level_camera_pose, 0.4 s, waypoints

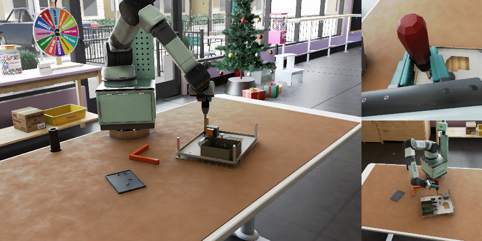R 92 355 1452, 18 55 82, 98 0 -21, 31. Camera 572, -1 30 95, 100 2 0
R523589613518555582598500479031

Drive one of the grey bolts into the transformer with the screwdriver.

R523588613517555582598501479000
